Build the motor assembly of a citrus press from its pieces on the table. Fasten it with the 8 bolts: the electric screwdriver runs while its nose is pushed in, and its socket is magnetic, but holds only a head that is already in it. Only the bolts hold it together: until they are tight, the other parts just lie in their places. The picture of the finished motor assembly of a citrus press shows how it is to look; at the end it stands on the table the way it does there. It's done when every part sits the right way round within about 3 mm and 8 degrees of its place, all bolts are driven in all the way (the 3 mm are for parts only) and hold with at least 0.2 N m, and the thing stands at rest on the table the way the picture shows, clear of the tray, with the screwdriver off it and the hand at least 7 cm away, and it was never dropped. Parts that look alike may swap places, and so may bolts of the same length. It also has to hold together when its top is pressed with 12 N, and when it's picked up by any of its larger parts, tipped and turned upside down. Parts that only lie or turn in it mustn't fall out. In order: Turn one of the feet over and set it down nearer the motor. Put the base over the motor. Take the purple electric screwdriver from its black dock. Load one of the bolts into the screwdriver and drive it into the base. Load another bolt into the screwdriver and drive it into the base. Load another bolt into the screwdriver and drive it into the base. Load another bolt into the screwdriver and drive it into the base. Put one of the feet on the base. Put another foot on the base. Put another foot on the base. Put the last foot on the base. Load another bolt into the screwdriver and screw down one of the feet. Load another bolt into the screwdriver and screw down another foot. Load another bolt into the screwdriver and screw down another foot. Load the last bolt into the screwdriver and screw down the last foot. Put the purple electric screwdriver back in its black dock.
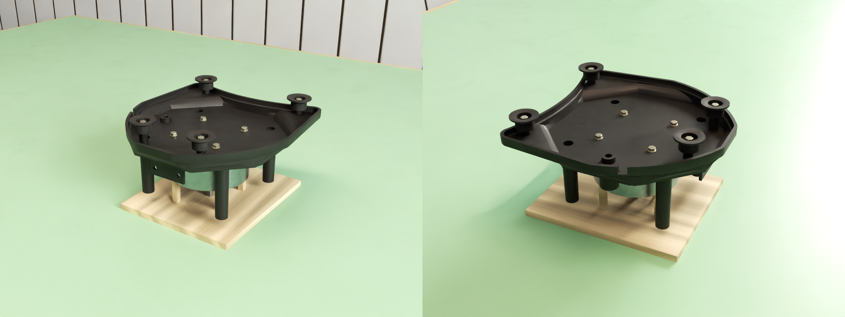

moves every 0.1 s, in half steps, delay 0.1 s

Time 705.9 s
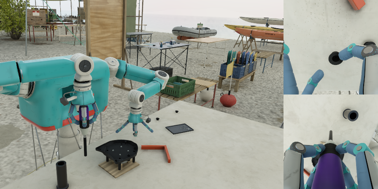C519 R451596453502600499474501597028t500478620i520500619m500519619r479500620e385549421 L497657551500600500512500401040t500527611i596500608m500473611r403500608e532596614

Ri466497474m498469478r535497474
Ri466497474m498469478r535497474
Ri466497474m498469478r535497474
Ri466497474m498469478r535497474
Ri466497474m498469478r535497474
Ri466497474m498469478r535497474
Ri466497474m498469478r535497474
Ri466497474m498469478r535497474
Ri466497474m498469478r535497474
Ri466497474m498469478r535497474
Ri466497474m498469478r535497474
Ri466497474m498469478r535497474
Ri466497474m498469478r535497474
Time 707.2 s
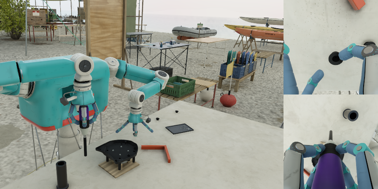C519 R451596453502600499474501597028t500478620i520500619m500519619r479500620e385549421 L497657551500600500512500401040t500527611i596500608m500473611r403500608e532596614

Ri466497474m498469478r535497474
Ri466497474m498469478r535497474 Lt500501500
Ri466497474m498469478r535497474
Ri466497474m498469478r535497474
Ri466497474m498469478r535497474
Ri466497474m498469478r535497474
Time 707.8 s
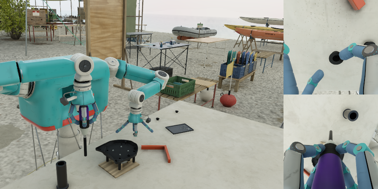C519 R451596453502600499474501597028t500478620i520500619m500519619r479500620e385549421 L497657551500600500512500401041t500528611i596500608m500473611r403500608e532596614

Ri466497474m498469478r535497474 Lt500499500
Ri466497474m498469478r535497474
Ri466497474m498469478r535497474
Ri466497474m498469478r535497474
Ri466497474m498469478r535497474
Ri466497474m498469478r535497474
Ri466497474m498469478r535497474
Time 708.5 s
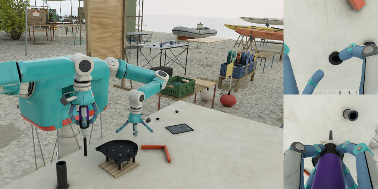C519 R451596453502600499474501597028t500478620i520500619m500519619r479500620e385549421 L497657551500600500512500401040t500527611i596500608m500473611r403500608e532596614

Ri466497474m498469478r535497474
Ri466497474m498469477r535497473
Ri466497474m498469477r535497473 Lt500500501
Ri466497474m498469478r535497474
Ri466497474m498469478r535497474
Ri466497474m498469478r535497474
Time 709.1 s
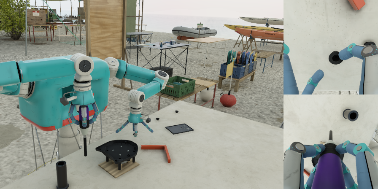C519 R451596453502600499474501597028t500478620i520500619m500519619r479500620e385549421 L497657551500600500512500401040t500527612i596500608m500473611r403500608e532596614

Ri466497474m498469478r535497474
Ri466497474m498469478r535497474 Lt500500499
Ri466497474m498469478r535497474
Ri466497474m498469477r535497473
Ri466497474m498469477r535497473
